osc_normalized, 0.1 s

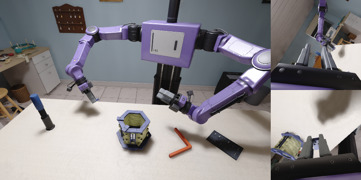R 486 -321 110, 0 51 -86, -68 -63 -37, 20. L 395 73 235, 0 -95 30, -29 -28 -91, 33. Base. Camera 942 199 620, -74 -37 -56, -45 89 1

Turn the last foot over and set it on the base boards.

[-0.041, 0.094, 0.068, 0.099, 0.079, -0.085, 0.99, 0.011, -0.074, -0.005, -0.014, 0.139, -0.046, 0.30, 0.000, 0.000, 0.000]
